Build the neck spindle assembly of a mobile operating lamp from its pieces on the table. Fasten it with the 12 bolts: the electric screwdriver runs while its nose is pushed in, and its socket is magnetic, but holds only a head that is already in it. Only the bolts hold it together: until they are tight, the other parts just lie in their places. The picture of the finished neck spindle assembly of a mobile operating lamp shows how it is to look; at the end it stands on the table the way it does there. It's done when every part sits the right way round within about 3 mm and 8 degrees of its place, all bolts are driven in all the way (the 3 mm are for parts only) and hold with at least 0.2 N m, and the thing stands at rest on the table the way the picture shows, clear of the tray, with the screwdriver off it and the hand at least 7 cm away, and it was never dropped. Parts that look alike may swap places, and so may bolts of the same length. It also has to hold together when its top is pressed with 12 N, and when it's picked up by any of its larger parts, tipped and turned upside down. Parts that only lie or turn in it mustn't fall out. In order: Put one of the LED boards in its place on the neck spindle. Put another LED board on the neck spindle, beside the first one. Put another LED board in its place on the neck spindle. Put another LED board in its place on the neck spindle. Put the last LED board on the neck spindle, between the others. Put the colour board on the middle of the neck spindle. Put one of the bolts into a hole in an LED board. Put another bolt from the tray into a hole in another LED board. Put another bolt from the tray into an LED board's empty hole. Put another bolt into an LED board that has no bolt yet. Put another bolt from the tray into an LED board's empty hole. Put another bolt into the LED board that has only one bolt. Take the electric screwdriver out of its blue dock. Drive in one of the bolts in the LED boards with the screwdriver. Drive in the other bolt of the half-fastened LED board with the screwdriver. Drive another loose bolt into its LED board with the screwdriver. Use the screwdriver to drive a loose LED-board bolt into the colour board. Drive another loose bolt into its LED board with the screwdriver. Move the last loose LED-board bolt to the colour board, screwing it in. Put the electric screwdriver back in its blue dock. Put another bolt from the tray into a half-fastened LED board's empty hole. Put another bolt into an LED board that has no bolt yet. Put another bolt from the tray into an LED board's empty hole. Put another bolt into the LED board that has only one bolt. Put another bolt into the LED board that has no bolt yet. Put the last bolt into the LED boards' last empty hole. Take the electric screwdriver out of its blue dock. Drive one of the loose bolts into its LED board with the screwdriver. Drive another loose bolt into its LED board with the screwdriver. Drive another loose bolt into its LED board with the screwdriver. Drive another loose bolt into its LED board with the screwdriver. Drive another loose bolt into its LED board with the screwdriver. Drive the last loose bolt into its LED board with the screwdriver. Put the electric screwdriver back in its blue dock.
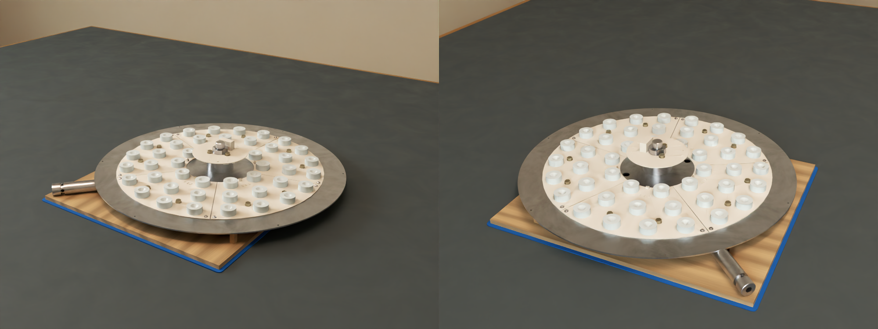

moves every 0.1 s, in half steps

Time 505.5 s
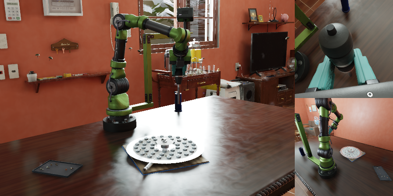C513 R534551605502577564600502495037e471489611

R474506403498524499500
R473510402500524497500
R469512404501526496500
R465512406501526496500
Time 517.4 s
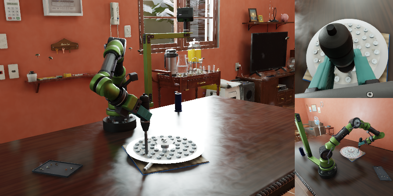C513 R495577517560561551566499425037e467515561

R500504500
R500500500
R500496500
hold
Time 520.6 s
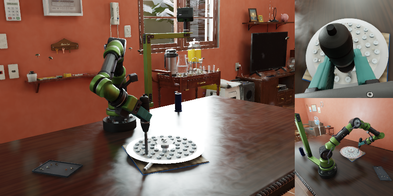C513 R495578517560561551566498425037e467516560

hold
hold
hold
R500508503
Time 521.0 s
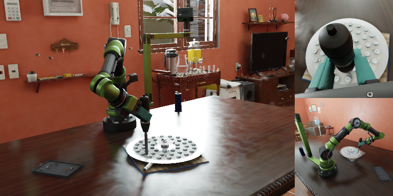C513 R495578518560562551566498425037e468516560

hold
hold
hold
R500506503
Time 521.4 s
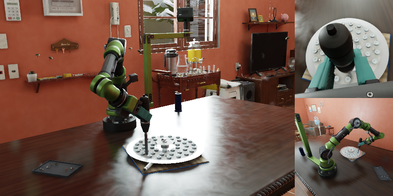C513 R495578518560561552566498425037e467516560

hold
hold
hold
hold
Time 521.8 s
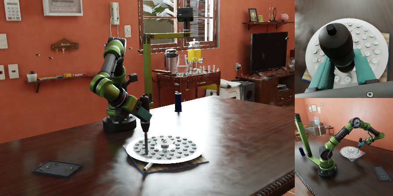C513 R495578518560562551566498425037e468515561

hold
hold
hold
hold
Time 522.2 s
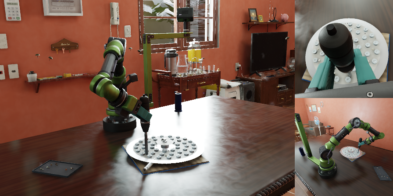C513 R495578518560562551566498425037e468515561

hold
R500506503
R500504503
R502500501
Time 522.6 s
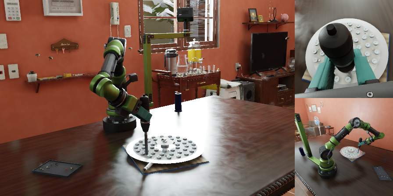C513 R495578518560562551566498425037e468515561

R500500500
hold
R499502502
hold
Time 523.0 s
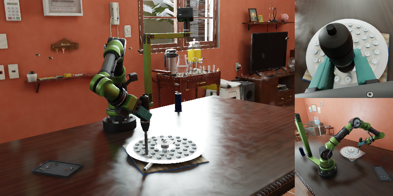C513 R495578518560561551566498425037e467515561

hold
hold
hold
hold
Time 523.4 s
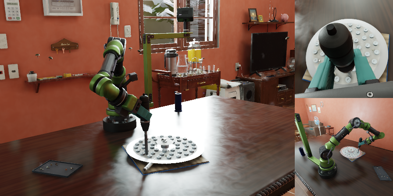C513 R495578518560561551566498425037e467515561

hold
hold
hold
hold
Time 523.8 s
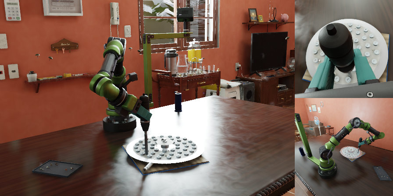C513 R495578518560561551566498425037e467515561

hold
hold
hold
hold
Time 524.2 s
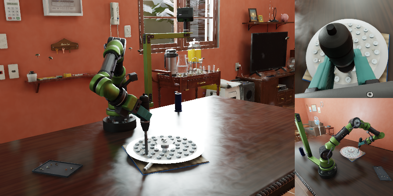C513 R495578518560561551566498425037e467515561

hold
hold
hold
hold
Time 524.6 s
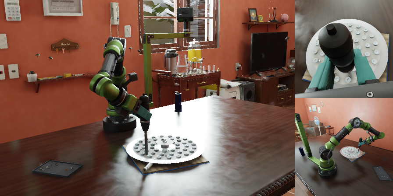C513 R495578518560561551566498425037e467515561

hold
hold
hold
hold
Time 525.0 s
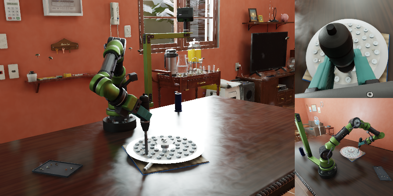C513 R495578518560561551566498425037e467515561

hold
hold
hold
hold
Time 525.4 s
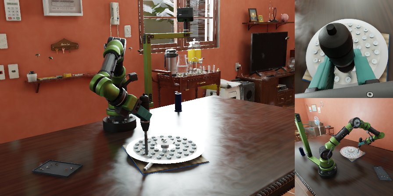C513 R495578518560561551566498425037e467515561

hold
hold
hold
hold
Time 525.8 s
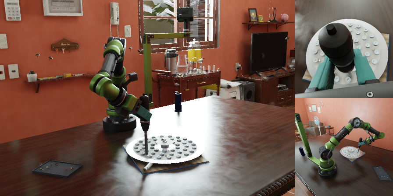C513 R495578518560561551566498425037e467515561

hold
hold
hold
hold
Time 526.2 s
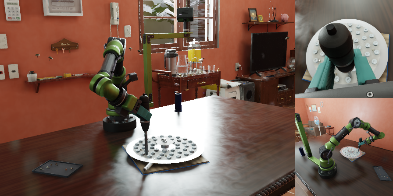C513 R495578518560561551566498425037e467515561

hold
hold
hold
hold
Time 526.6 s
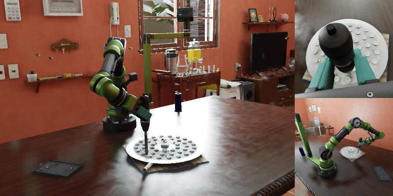C513 R495578518560561551566498425037e467515561

hold
hold
hold
hold
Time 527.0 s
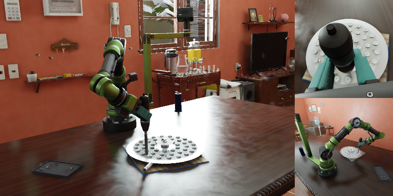C513 R495578518560561551566498425037e467515561

hold
hold
hold
hold
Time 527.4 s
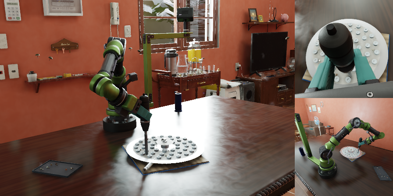C513 R495578518560561551566498425037e467515561

hold
hold
hold
hold
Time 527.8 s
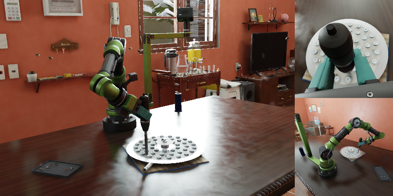C513 R495578518560561551566498425037e467515561

hold
hold
hold
hold
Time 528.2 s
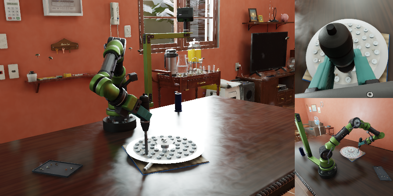C513 R495578518560561551566498425037e467515561

hold
hold
R500500500
R500498500
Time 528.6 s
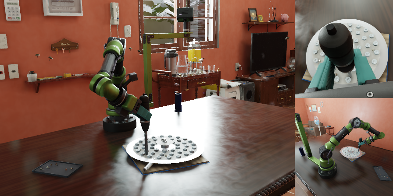C513 R495577518560561551566498425037e467515561

R500496503
R500494503
R500490500
R499486502
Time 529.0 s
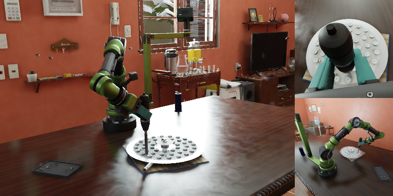C513 R495577518560562551566498425037e467515561

R499484507503498500500
R498486516502498501500
R491492528
R490498533
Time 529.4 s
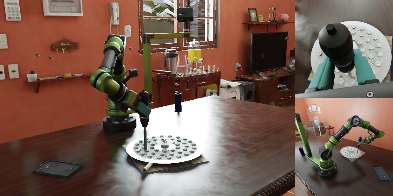C513 R494574521559562552566499425037e467512564

R493502525502498501500
R496504515
R498500506
R499498502
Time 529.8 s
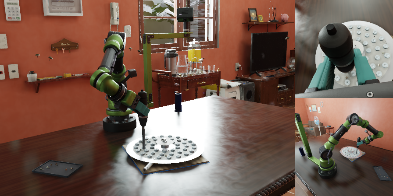C513 R493575525558562553567500426037e467510566

hold
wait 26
R501494498500502500500
R502486497500504503500
R502486494503510510500
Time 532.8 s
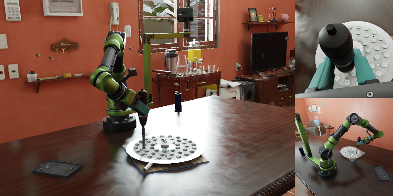C513 R494574525558562552566501425037e467509567

R503492490505516517500
R504498485505522519500
R508502483505526522500
R508502483505528522500
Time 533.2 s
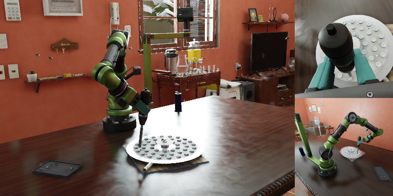C513 R495574522556569545552513416037e471508569

R509502482505528522500
R509504482505528522500
R509506482507530521500
R506506482505532519500
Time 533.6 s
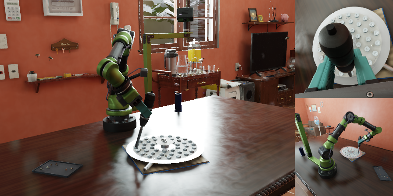C513 R497575518553576536529524407037e476507571

R506506482504532518500
R506504482504532518500
R508504483504532518500e530502511
R509506482503532515500
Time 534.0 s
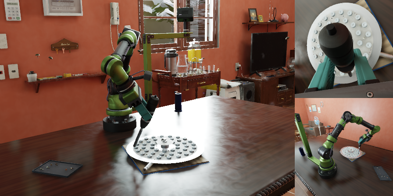C513 R498576514550583526502529404037e482507573

R511506483503534515500
R509506482503534515500
R509508482503534512500
R506510482501534511500
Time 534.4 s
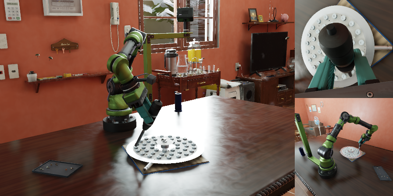C513 R501578510546587516474530408037e488508575

R506508482501536511500
R506508482500534510500
R507508485499528507500
R506508489501522506500
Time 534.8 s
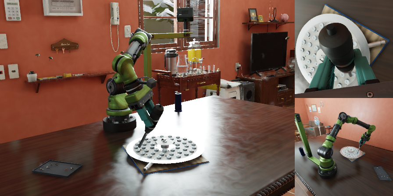C513 R502581506542591505450527418037e493509577

R503508492502516504500
R501506496500510503500
R500502497
hold
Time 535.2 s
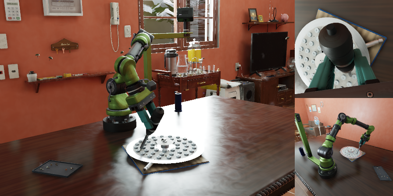C513 R503582505540592502443526422037e495510578

hold
hold
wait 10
R500500503
R501504506
